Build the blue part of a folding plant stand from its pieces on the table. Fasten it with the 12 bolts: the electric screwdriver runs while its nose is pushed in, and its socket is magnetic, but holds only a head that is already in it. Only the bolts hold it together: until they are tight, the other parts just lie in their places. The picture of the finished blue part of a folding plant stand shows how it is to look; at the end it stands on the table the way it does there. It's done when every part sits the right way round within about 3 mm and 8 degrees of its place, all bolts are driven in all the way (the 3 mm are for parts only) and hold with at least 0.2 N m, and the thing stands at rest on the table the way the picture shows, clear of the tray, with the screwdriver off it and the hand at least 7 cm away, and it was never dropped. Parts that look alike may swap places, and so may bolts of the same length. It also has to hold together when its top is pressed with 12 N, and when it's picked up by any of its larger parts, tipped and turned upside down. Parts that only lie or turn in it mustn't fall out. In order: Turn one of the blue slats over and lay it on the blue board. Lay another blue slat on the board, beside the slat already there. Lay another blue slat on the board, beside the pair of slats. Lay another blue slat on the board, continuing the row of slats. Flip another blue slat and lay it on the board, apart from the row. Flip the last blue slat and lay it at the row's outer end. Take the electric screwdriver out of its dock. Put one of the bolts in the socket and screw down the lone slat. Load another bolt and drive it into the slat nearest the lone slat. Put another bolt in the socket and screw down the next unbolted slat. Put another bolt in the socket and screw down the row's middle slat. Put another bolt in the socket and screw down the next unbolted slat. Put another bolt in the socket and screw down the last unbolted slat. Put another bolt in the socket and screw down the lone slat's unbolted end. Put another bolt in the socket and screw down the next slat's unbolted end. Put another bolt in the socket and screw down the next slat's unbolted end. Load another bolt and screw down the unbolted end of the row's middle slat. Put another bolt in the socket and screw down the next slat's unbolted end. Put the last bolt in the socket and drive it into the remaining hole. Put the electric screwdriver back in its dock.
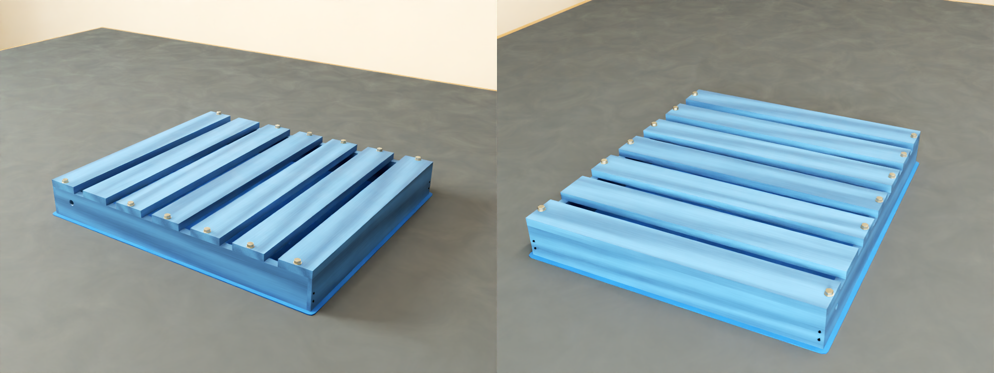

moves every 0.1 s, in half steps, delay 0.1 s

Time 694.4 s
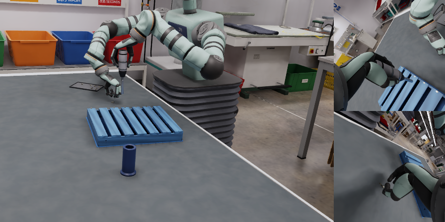C520 R451636649501600500590499456000t515530591i515549592m505536562e434571726 L465584604501600500600499505026t512482604i520445605m505444605e550573582

R504518504
R502512502
R500506502
R500502504
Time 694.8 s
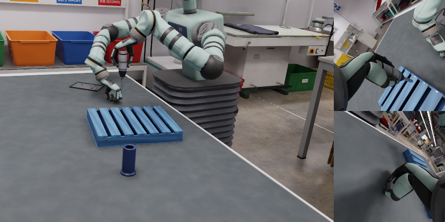C520 R451641650502600500590499456000t515530591i515548592m505536562e435573726 L465584604501600500600499505026t512482604i520445605m505444605e550573582

hold
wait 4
Rt500505500i501495500
hold
hold
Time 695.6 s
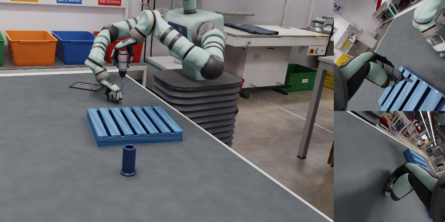C520 R451641650501600500590499456000t515533591i516546592m505536562e435573726 L465584604501600500600499505026t512482604i520445605m505444605e550573582

Rt500500499i500500499
Rt501501498i500498498m500501498
Ri500498499m500500497
hold
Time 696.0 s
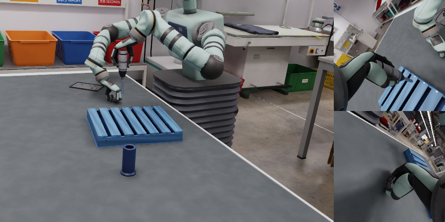C520 R451641650501600500590499456000t515534590i516545591m505537561e435573726 L465584604501600500600499505026t512482604i520445605m505444605e550573582

Rm500500497
R500496502 L498496508502500498500
R500492502t500502500 L492498514504498496500
R502486504m500500499 L480500524508492494500
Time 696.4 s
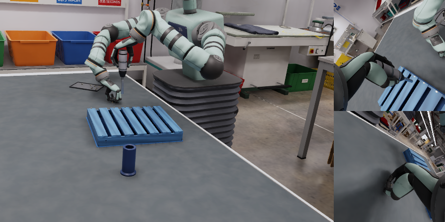C520 R451641650501600500590499456000t515534590i516545591m505537558e435573726 L465584605502600501600498505026t512482604i520445605m505444605e548572582

R502480504 L468502538514488490500e446500508
R500476506494500502500 L458504550520486486500
R500474508488500506500e486482520 L452506558522482484500
R500476510484502510500 L448508562522482482500
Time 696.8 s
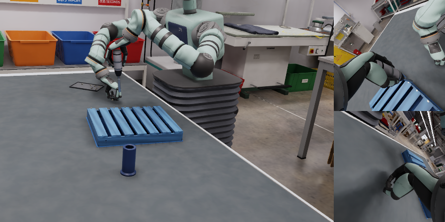C520 R451637650500600497590499456000t515534590i516545592m505537557e432570729 L457586613511598514598487514026t512482604i520445605m505444605e535571584

R500480514478502512500 L448508562524482482500
R500482516472502514500 L448508560524480484500
R500484516470502514500 L448510560522480484500e432506536
R500484516470502514500i500497499 L456512556520484486500
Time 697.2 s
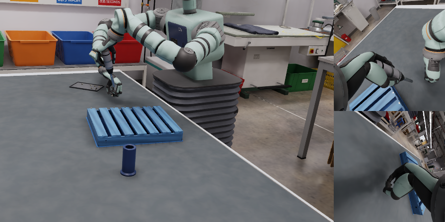C520 R450633652490597479589500455000t515534590i516545592m505537557e428568740 L445588627521592534592470524026t512482604i520445605m505444605e519570590

R500484516470502516500 L470518550516488490500
R502486516470502516500 L486522540512490494500i497514495
R502486516470502516500 L498522528
R502486514472500514500 L504518516502498500500
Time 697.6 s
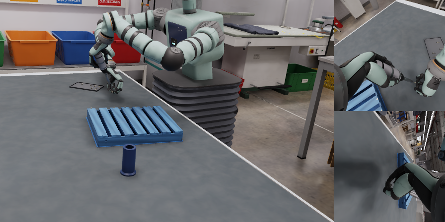C520 R449630654478588458589500453000t515534591i516544592m505537557e426568751 L439593637525586545587460528026t512482604i520445605m505443605e514572594

R502488512476500512500t499502499e498508534 L506512510
R502490510480502510500 L504506506
R502494506486502506500
R502496504492500504500 L502496502
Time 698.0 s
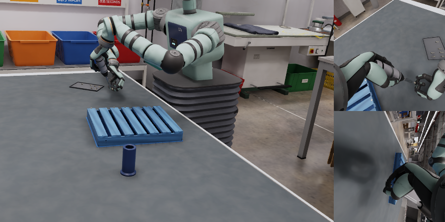C520 R449627656470577444588499453000t514534590i516544592m505537557e426570758 L439597639525585546587460528026t512482604i519445605m505444605e514574594

hold
hold
R504496500
Lt502475492
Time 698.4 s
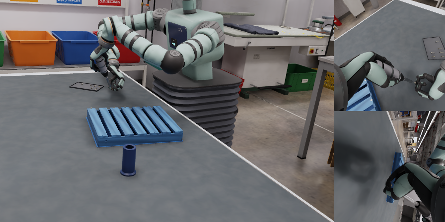C520 R449627656470575442588499453000t514534590i516544592m505537557e426570758 L439597639525585546587460528026t512482604i519445605m505444605e514574594

hold
hold
Ri501498498
hold
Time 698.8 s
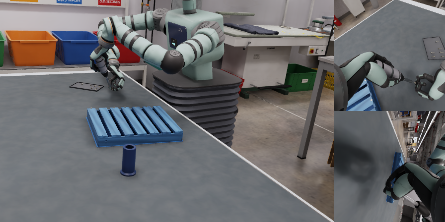C520 R449627656470575442588499453000t514534590i516544592m505537557e426570758 L439597639525585546587460528026t512482604i519445605m505443605e514574594

hold
hold
hold
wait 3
Rt501501499
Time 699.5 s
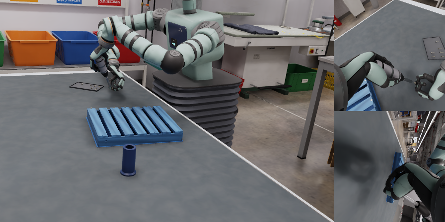C520 R449627656470575442588499453000t514534590i516544591m505537557e426570758 L439597639525585546587460528026t512482604i519445605m505443605e514574594

L502494502500502500500
R502496502t501501500 L502494502502506502500
R502494500 L502494504504510506500
L502492504504514508500
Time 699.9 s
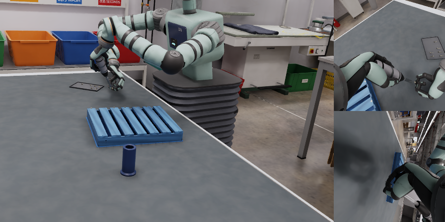C520 R449627656470575442588499453000t515534590i516544591m505537557e426570758 L439596639525585546589461523026t512482604i519445605m505443605e514575595

R502494500 L502492504504516508500
L502494504504512508500
L502494504502506504500
hold
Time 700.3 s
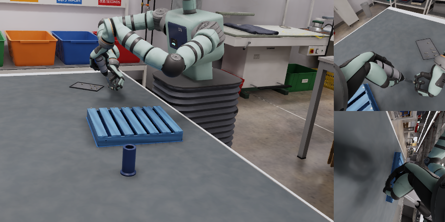C520 R449627656470575442588499453000t515534590i516544591m505537557e426570758 L439596640525585546593465514026t512482604i519445605m505443605e515577595

R504498502
hold
hold
L502494500
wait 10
R502496500
R502494498500502502500
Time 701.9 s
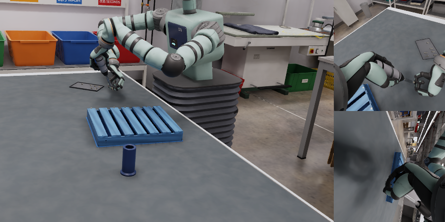C520 R449627656470575442588499453000t515534590i516544591m505537557e426570758 L439596640525585546593465514026t512482604i519445605m505443605e515577595

R500492494500504502500
R500490492498504500500
R500490492498504500500
R500490496
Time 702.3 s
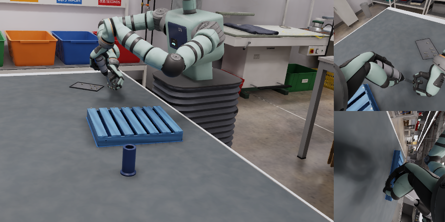C520 R448625654468575442587499450000t515534590i516544591m505537557e426570757 L439596640525585546593465514026t512482604i519445605m505443605e515577595

R500490498
R502492500
hold
hold
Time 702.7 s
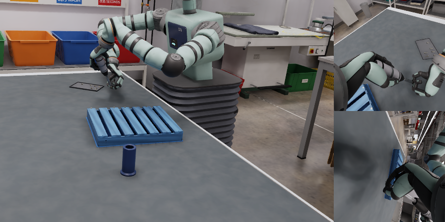C520 R448624654467575442587499450000t515534590i516544591m505537557e426570757 L439596640525585546593465514026t512482604i519445605m505443605e515577595

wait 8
R502494500
R502490500
R502488500
hold
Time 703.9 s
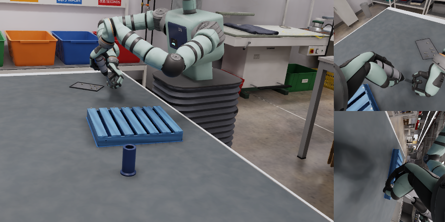C520 R447623653467575442587499450000t515534590i516544591m505537557e426569757 L439596640525585546593465514026t512482604i519445605m505443605e515577595

hold
R504500502
R504506504
R506508508
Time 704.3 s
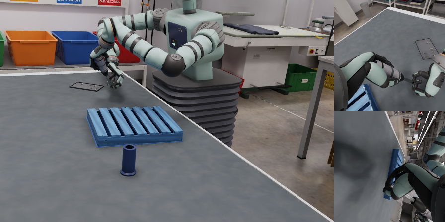C520 R447624654467575442587499450000t515534591i516545591m505537557e426569757 L439596640525585546593465514026t512482604i519445605m505443605e515577595

R506508508
R506508508
R506506506t500502498i500498499
R508500506t500502499
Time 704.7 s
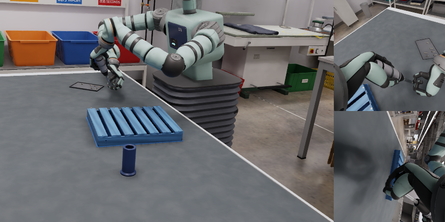C520 R448626655467575442587499450000t515534590i517543591m505537557e426571758 L439596640525585546593465514026t512482604i519445605m505443605e515577595

R510498508
hold
R504496502i500499500
hold
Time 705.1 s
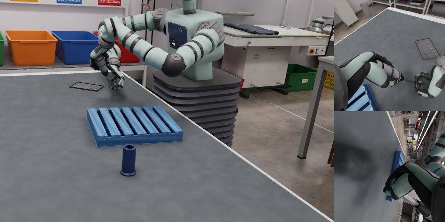C520 R449626656467575442587499450000t515535590i516543591m505537557e426572759 L439596640525585546593465514026t512482604i519445605m505443605e515577595

hold
hold
Rt500502499
hold
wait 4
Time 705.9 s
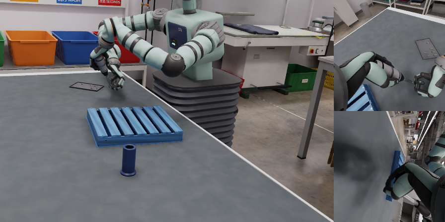C520 R449626656467575442587499450000t515535590i516544591m505537557e426572759 L439596640525585546593465514026t512482604i519445605m505443605e515577595

hold
hold
hold
Li499514496
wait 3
R504500504 L502494500500502502500i497514495
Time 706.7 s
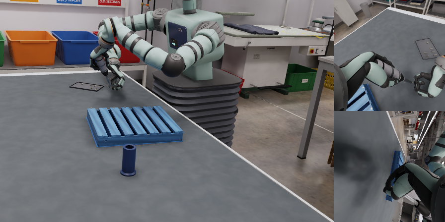C520 R449626656467575442587499450000t515535590i516544591m505537557e426572759 L439596640525585546593465514026t511482604i520445606m505443605e515577595

R506502504500502500500 L502490498
R510502502500504494500t499496501i499504501m500500501 L510488496500506502500
R516500500502506488500t498486502i498515502m500500502 L520486492498512504500t504475492
R520496494504512480500t498479501i497519500m500499503 L532486488496518508500
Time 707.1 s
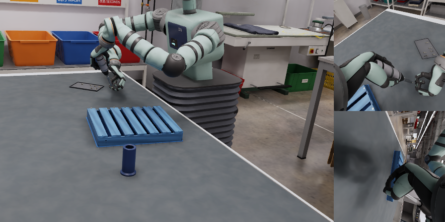C520 R451627656469577444585496448000t514531591i515549592m505536558e427574759 L441594639525586544594468509026t512482604i519445606m505443605e517577594

R522490490504516474500t498482500i498519499m500499503 L544486488496524512500
R524484488506516470500t499488500m500500503 L552488488496530512500t503475492e536518488
R524482484506516470500t499494499m500501502 L556490488494532512500
R524482484506518470500t501497499 L556490488494534514500
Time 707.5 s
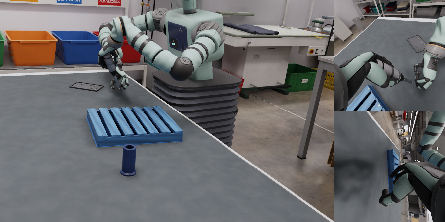C520 R456625653481585451575481437027t512512592i513567591m505536562e428575756 L452593635525590535597477490026t512482604i519445606m505443605e525580590

R522484486506518468500t500499499 L556490490494534514500
R522484486504518468500 L556492490494532512500
R522482486504518468500 L556492490494532512500
R524482486506516470500 L556492490496534512500
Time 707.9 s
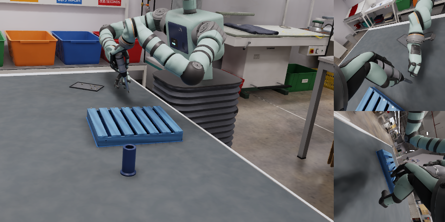C520 R461622650496590457559467426028t512511591i513567591m505537562e429578754 L465592632522595524593486467026t512482604i519445606m505443605e536582587

R524484486506516470500 L556492490496534512500e540516496
R524482486504518468500t501500500 L556492488494534512500
R524482486504518468500 L558492488494534512500
R522484486506518470500 L558492490494534514500
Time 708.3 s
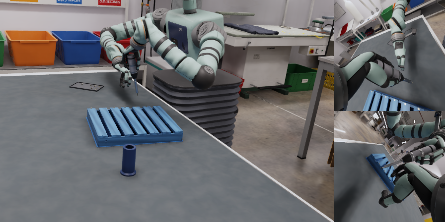C520 R466619646513591460539459418028t513511591i513568591m505537562e430582751 L477591629517597515583494445026t512482604i519445606m505443605e547585586

R522486486506518470500 L558492490494532512500
R522484486504518468500 L558492490494532512500
R524484488504518468500 L558492490494534512500e540512504
R522484488504516470500 L558492488494534512500t502475492
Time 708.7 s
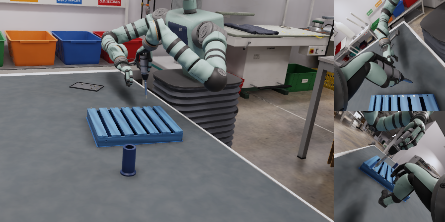C520 R472617643529588462517456412028t513511591i513568591m505537562e433587749 L490591626509599507567499426026t512482604i519445606m505443605e558587586

R522486488506516470500 L556494490494532512500
R522486488506518468500 L548498492494528510500
R522484488504518468500 L540504492496524508500
R522484488504518470500 L528508496498516504500
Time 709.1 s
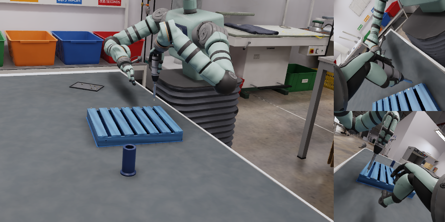C520 R477614640545580461495459409028t513511591i513568591m505537562e437593747 L500591623501600502550501413026t512482604i519445606m505443605e567589587

R522486488506518470500 L516512500498510502500
R522486488506518468500 L506510500
R522486488504518468500 L502506502
R522486488504518470500
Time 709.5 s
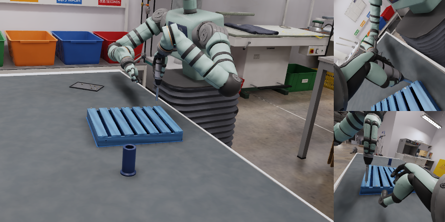C520 R482611636558570458473468409028t513511591i513568591m505537562e443601745 L502594623500600501546501411026t512482604i519445606m505443605e569591589

R522486488506518470500
R524486488506518470500
R524486488504518470500
R524484488504518468500
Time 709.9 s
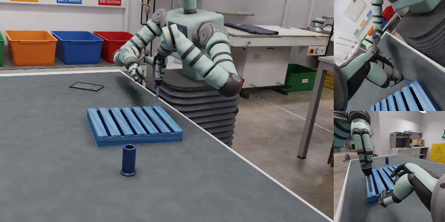C520 R488608633567557452454481413028t513511591i513568591m505537562e451609742 L502595623500600501546501411026t512482604i519445606m505443605e569591589

R524484488506518468500
R520486490504516472500
R518488492504514476500e526518488
R514490494504510482500e510506490
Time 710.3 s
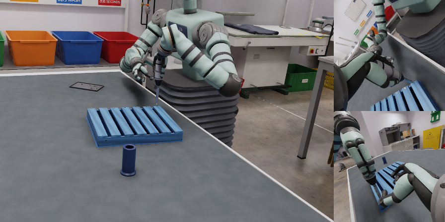C520 R492605630572543446441496419028t513511591i513568591m505537562e460615739 L502595623500600501546501411026t512482604i519445606m505443605e569591589

R508494498502506490500e502500494 L500496502
R504496500500504496500
hold
hold
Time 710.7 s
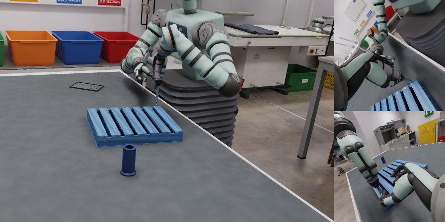C520 R494604629572540444439500421028t513511591i513568591m505537562e461616738 L502595623500600501546501411026t512482604i519445606m505443605e569591589

hold
hold
hold
hold
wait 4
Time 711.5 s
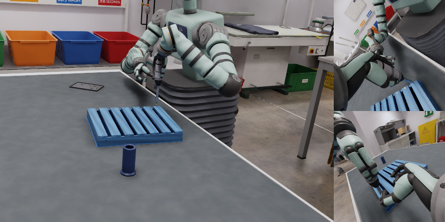C520 R494604629572540444439500421028t513511591i513568591m505537562e461616738 L502595623500600501546501411026t512482604i519445606m505443605e569591589

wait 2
L502496504
L502498502
L504500502
L504502502
